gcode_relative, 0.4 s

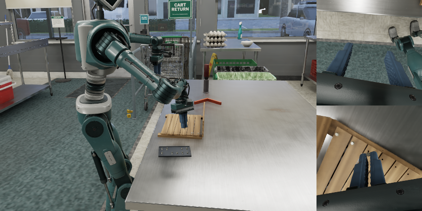R 400 -167 64, 6 -16 -99, -93 -36 0, 6. L 374 336 230, 0 0 -100, -50 -86 1, 56. Base. Camera -9 -1483 631, 19 93 -32, 98 -21 -2

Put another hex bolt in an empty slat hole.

T1 G91 G1 X1.4 Y2.6 Z-4.9 A-1.4 B-0.6 C1.3 S0.0
